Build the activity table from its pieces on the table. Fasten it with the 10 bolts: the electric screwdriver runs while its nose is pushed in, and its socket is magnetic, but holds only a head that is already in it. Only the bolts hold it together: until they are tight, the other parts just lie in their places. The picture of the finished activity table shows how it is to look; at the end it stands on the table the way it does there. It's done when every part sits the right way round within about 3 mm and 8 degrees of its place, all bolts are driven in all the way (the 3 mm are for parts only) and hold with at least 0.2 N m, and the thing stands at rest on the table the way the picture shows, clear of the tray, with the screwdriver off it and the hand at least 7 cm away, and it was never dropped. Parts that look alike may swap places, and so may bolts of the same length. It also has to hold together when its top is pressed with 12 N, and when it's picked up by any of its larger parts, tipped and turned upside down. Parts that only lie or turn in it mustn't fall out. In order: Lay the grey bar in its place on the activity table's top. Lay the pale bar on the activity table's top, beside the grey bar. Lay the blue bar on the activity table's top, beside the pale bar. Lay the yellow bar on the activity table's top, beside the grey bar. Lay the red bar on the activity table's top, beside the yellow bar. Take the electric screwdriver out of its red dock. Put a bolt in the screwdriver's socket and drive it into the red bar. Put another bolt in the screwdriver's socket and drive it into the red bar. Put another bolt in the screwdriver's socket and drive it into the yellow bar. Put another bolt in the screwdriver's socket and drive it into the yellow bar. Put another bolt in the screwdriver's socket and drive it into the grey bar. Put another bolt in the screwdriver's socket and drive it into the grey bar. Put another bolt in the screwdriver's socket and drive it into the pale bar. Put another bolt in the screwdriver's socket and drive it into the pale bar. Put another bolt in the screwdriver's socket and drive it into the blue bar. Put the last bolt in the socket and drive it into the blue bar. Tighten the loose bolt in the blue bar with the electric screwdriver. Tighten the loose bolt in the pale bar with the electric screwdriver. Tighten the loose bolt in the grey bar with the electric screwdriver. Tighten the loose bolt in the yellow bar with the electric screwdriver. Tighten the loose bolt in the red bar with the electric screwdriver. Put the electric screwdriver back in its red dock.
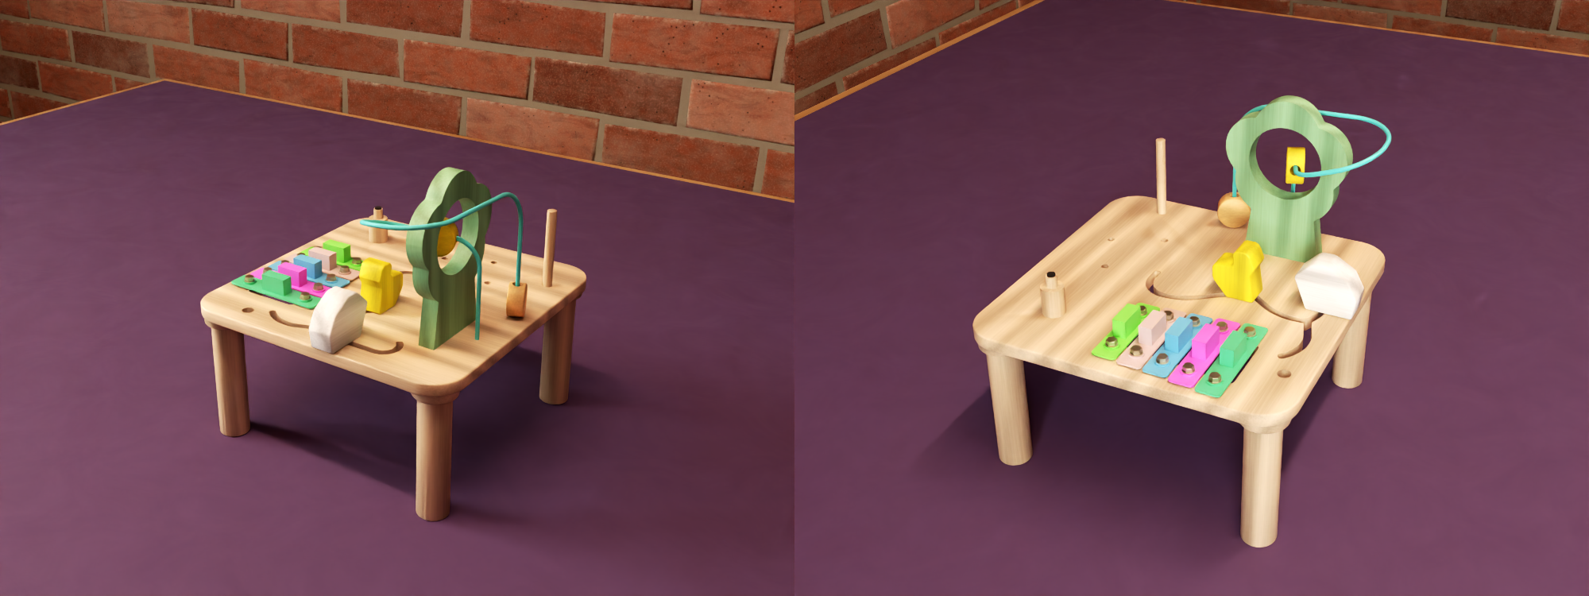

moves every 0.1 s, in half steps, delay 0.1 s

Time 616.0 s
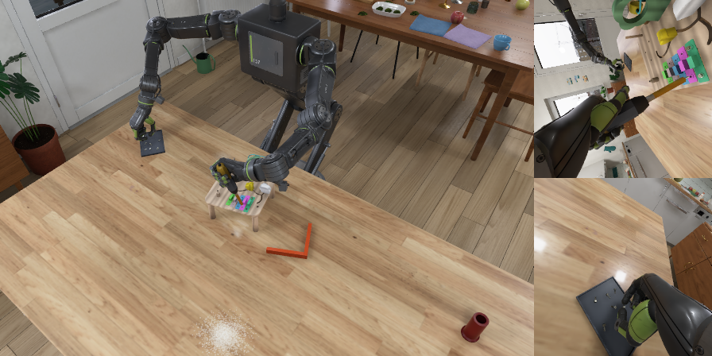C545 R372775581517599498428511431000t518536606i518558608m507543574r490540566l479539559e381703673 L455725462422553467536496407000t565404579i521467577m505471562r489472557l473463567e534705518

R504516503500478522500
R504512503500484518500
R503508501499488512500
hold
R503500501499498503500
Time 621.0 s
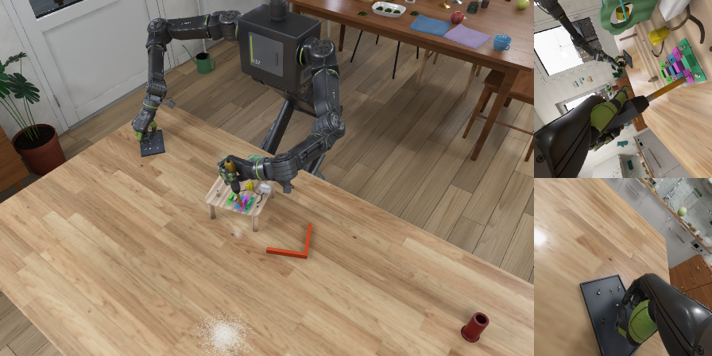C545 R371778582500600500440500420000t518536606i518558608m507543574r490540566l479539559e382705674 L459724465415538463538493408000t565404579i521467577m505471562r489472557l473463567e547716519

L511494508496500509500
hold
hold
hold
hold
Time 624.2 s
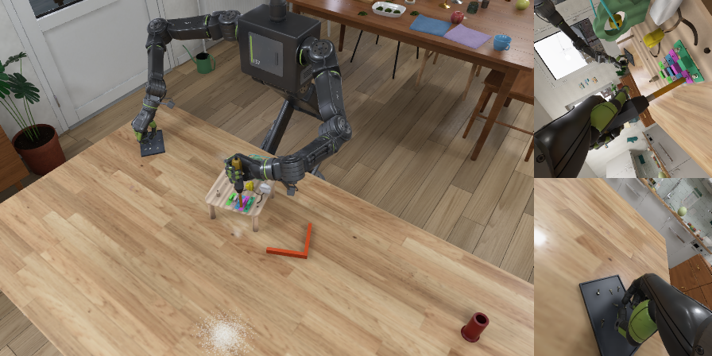C545 R371778582500600500440500420000t518536606i518558608m507543574r490540566l479539559e382705674 L461723466412529462538492408000t565404579i521467577m505471562r489472557l473463567e552720521

L500498504
hold
L503496501
L504496500
L503496505
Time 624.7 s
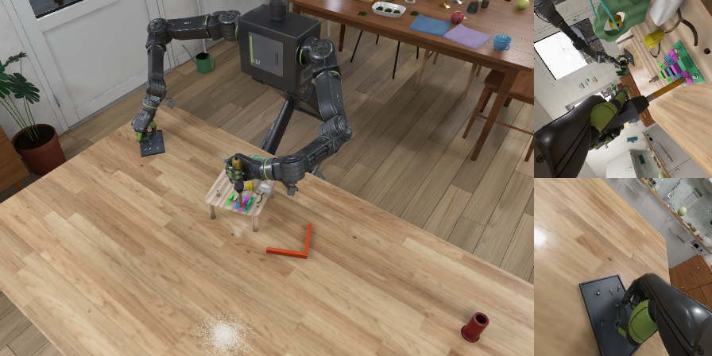C545 R371778582500600500440500420000t518536606i518558608m507543574r490540566l479539559e382705674 L462723466412529462538492408000t565404579i521467577m505471562r489472557l473463567e552720521

hold
L501496502
L502496499
L504496503
L505498504
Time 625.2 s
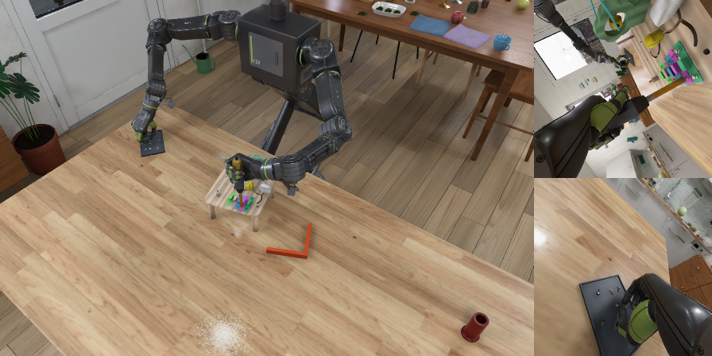C545 R371778582500600500440500420000t518536606i518558608m507543574r490540566l479539559e382705674 L462723466412529462538492408000t565404579i521467577m505471562r489472557l473463567e552720521

hold
L501498502
hold
hold
hold
L501498502
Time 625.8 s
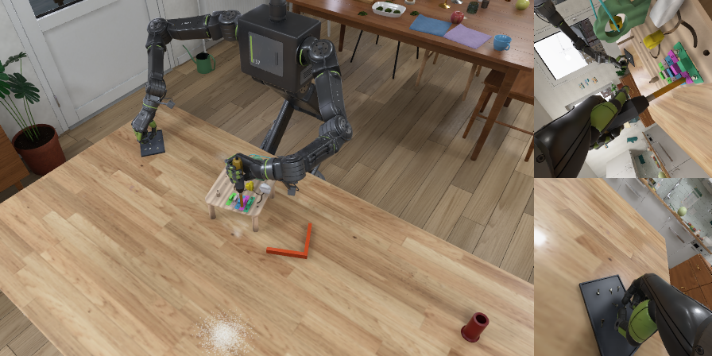C545 R371778582500600500440500420000t518536606i518558608m507543574r490540566l479539559e382705674 L462723466413530462538492408000t565404579i521467577m505471562r489472557l473463567e552720521

hold
hold
hold
L501498502
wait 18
L500498500
L499496498
L502494499
L506492504
L505492504
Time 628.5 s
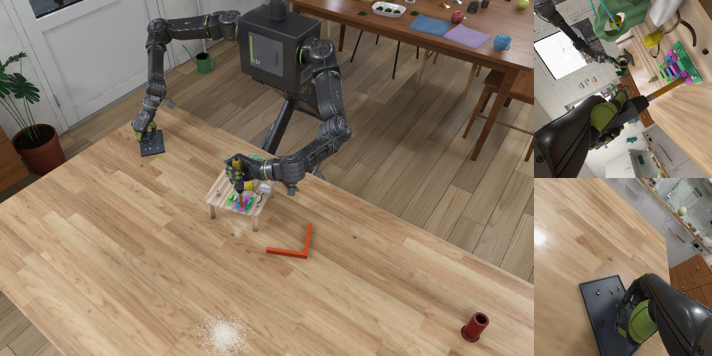C545 R371779581500600500440500420000t518536606i518558608m507543574r490540566l479539559e382705674 L462723466413530462538492408000t565404579i521467577m505471562r489472557l473463567e551720521

L500494504
L498496501
L502498499
R501498502
L501496506
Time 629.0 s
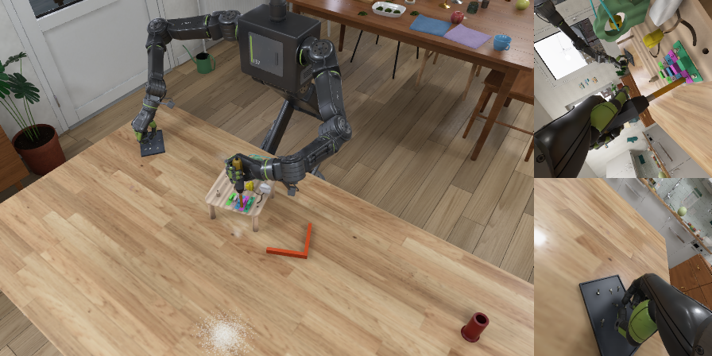C545 R371778582500600500440500420000t518536606i518558608m507543574r490540566l479539559e382705674 L462723466412529462538492408000t565404579i521467577m505471562r489472557l473463567e552720521

L501498506
L501498502
L500498500
hold
L501498502
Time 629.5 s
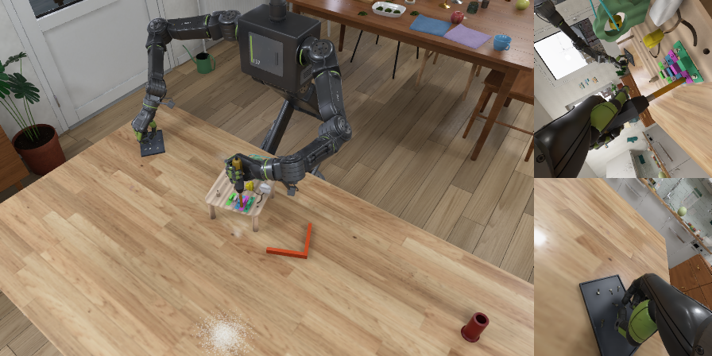C545 R371778582500600500440500420000t518536606i518558608m507543574r490540566l479539559e382705674 L462723466412529462538492408000t565404579i521467577m505471562r489472557l473463567e552720521

Li500500495
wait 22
L504498503
L506496504
hold
L500496504
L497496504
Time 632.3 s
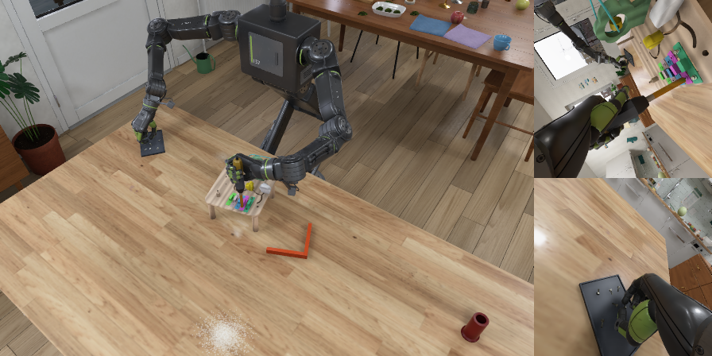C545 R371778582500600500440500420000t518536606i518558608m507543574r490540566l479539559e382705674 L462723466413530462538492408000t565404579i521467576m505471562r489472557l473463567e552720521

L500496500
hold
L503496505
L501496506
L500496500
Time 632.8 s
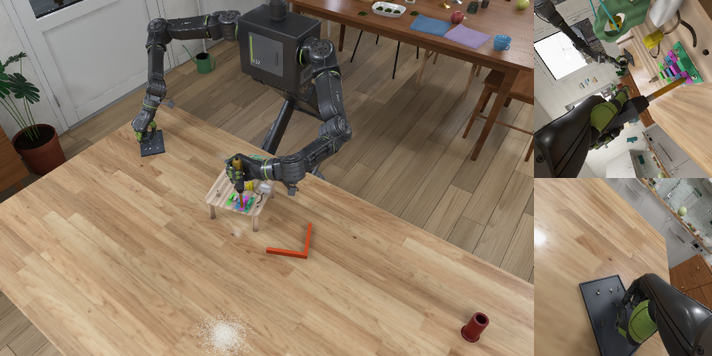C545 R371778582500600500440500420000t518536606i518558608m507543574r490540566l479539559e382705674 L462723466413530462538492408000t565404579i521467576m505471562r489472557l473463567e552721521

L499498498
hold
L502500504
hold
Lr500499497
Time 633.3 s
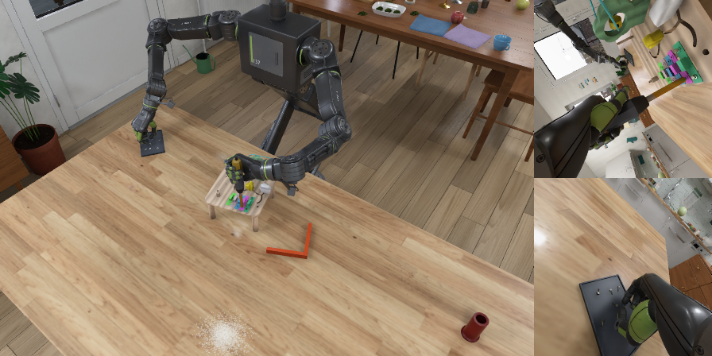C545 R371778582500600500440500420000t518536606i518558608m507543574r490540566l479539559e382705674 L462723466413530462538492408000t565404579i521467576m505471562r489472557l473463567e551720521

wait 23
L501500502
L501502502
L501506502
L500508500
L502508499
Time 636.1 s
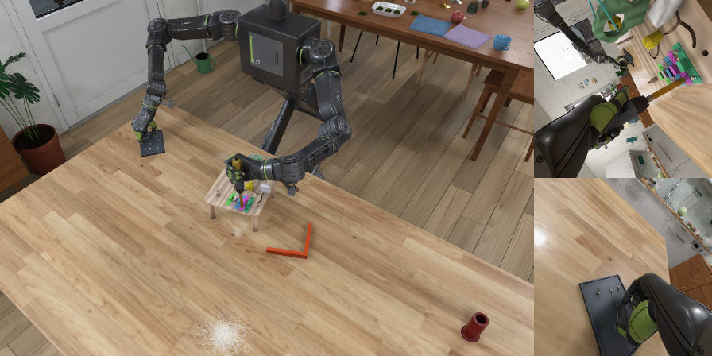C545 R371778582500600500440500420000t518536606i518558608m507543574r490540566l479539559e382705674 L462724466413530462538492408000t565404579i521467576m505471562r489472557l473463567e551721521

L502508499
L502508499
hold
hold
L503502501
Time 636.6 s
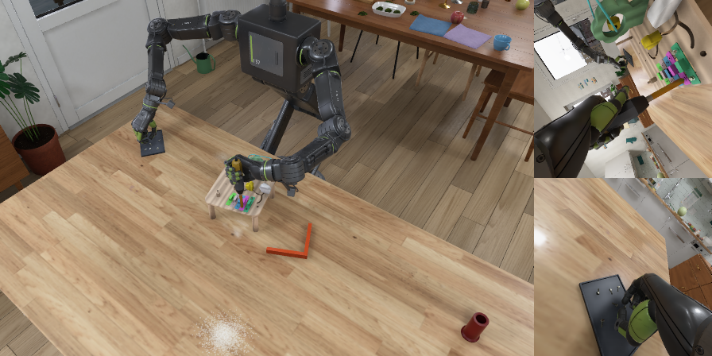C545 R371778582500600500440500420000t518536606i518558608m507543574r490540566l479539559e382705674 L462724466413530462538492408000t565404579i521467576m505471562r489472557l473463567e551720521

hold
L503502501
hold
hold
hold
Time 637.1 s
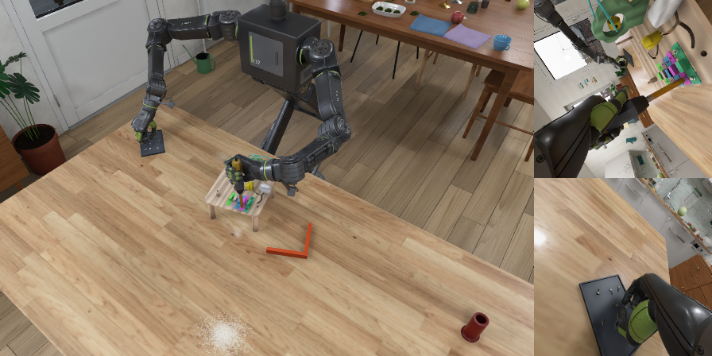C545 R371778582500600500440500420000t518536606i518558608m507543574r490540566l479539559e382705674 L462724466413530462538492408000t565404579i521467576m505471562r489472557l473463567e551720521

hold
hold
hold
hold
hold
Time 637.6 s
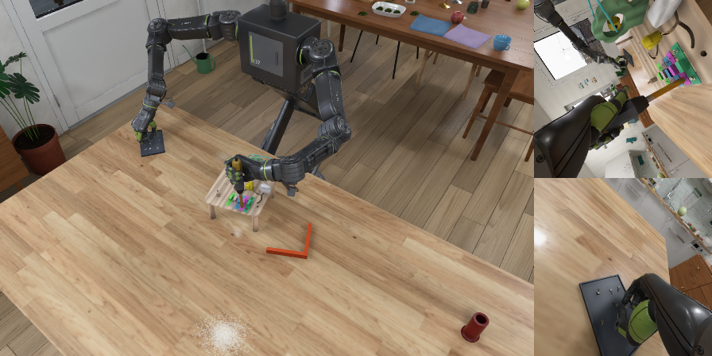C545 R371778582500600500440500420000t518536606i518558608m507543574r490540566l479539559e382705674 L462724466413530462538492408000t565404579i521467576m505471562r489472557l473463567e551721521

hold
hold
hold
hold
hold
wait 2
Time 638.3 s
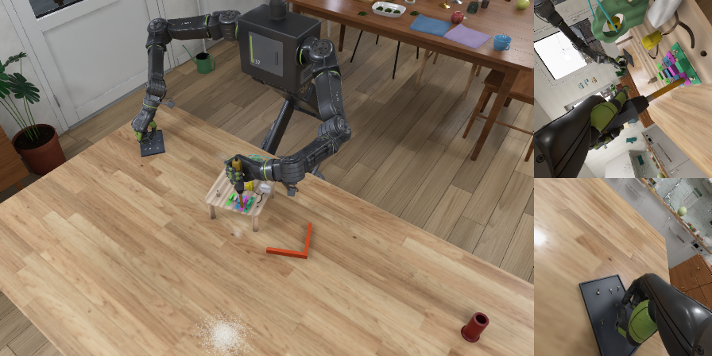C545 R371778582500600500440500420000t518536606i518558608m507543574r490540566l479539559e382705674 L462724466413530462538492408000t565404579i521467576m505471562r489472557l473463567e551721521

hold
hold
hold
hold
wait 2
R505502497
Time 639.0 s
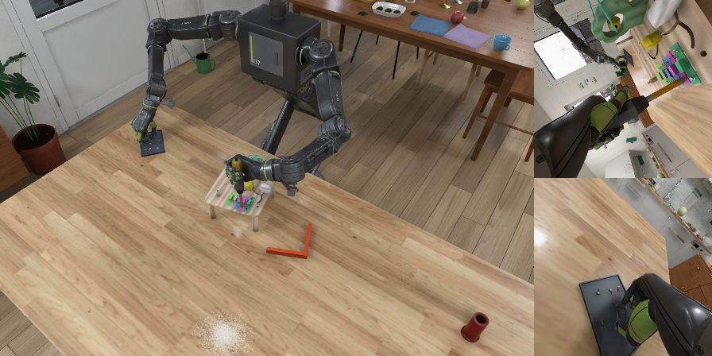C545 R371778582500600500440500420000t518536606i518558608m507543574r490540566l479539559e382705674 L462724466413530462538492408000t565404579i521467576m505471562r489472557l473463567e551721521

R512510487
R512516485e497504477
R509518491500502500500
R504516498
R503510501
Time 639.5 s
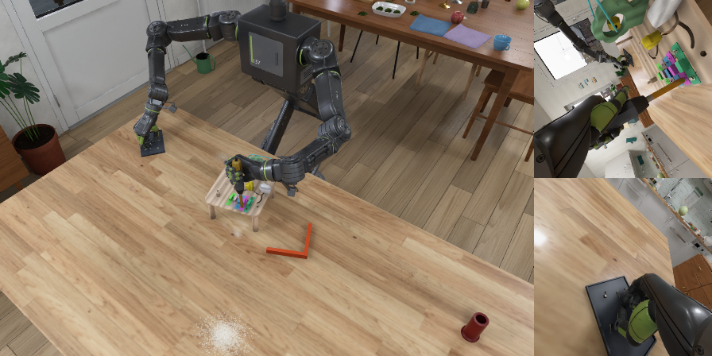C545 R373782579500600500439500420000t518536606i518558608m507543574r490540566l479539559e381706670 L462724466413530462538492408000t565404579i521467576m505471562r489472557l473463567e551721521

R501504502
Ri500501501
hold
Rt500503500i500497501
R504504503t500504500
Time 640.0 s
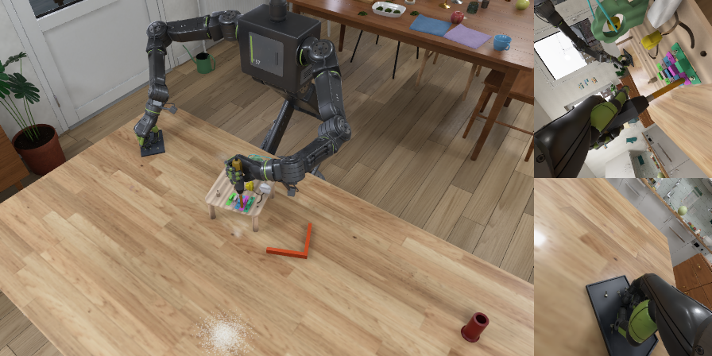C545 R373783579500600499439500421000t518536606i519558607m507543574r490540566l479539559e381706670 L462724466413530462538492408000t565404579i521467576m505471562r489472557l473463567e551721521

Ri500496501
Rt500503501i500496501
Rt500503501i500496501
Rt500501500i500499500
Rt500500499i500499499m500500499
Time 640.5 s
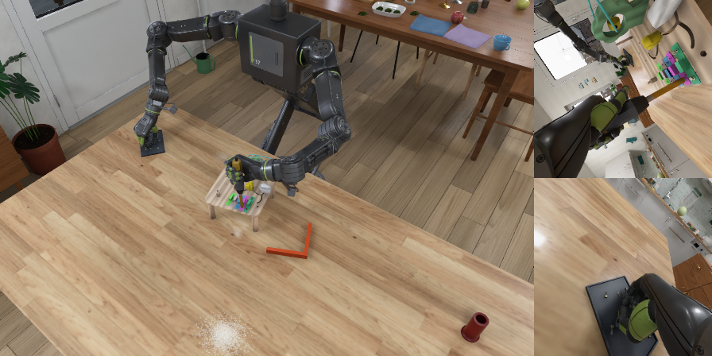C545 R373782579500600499439499421000t518540607i519554608m507543574r490540566l479539559e381706670 L462724466413530462538492408000t565404579i521467576m505471562r489472557l473463567e551721521

Rt501502497i501497497m500500497r500500497l500500497
Rt500502498i500497498
R502498504t500502499i500497499m500500497r500500497
R502486504t500501500i500498500m500500497r500500497l501501498
R501478502m500500497l500501498
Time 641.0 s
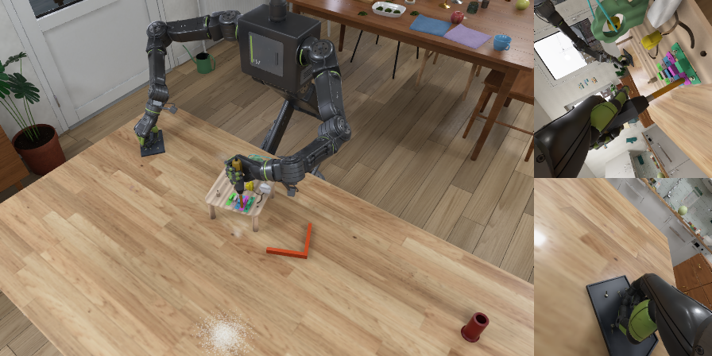C545 R373782579500600500439500421000t518540606i519553607m507544571r491540562l479540556e381706670 L462724466413530462538492408000t565404579i521467576m505471562r489472557l473463567e551721521

R500474500m500500497r499501498
R501482502
hold
Rm500500501r500500501
Rl501499501
Rt500501500
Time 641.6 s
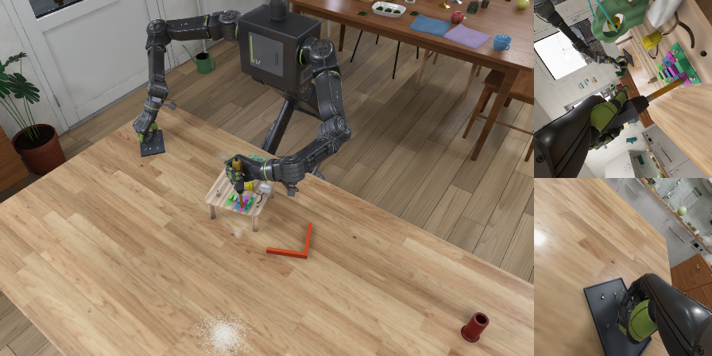C545 R373779579500600500439500421000t518540606i519553607m507544568r490541560l478541555e381705671 L462724466413530462538492408000t565404579i521467576m505471562r489472557l473463567e551721521

hold
hold
hold
hold
Rm500500501
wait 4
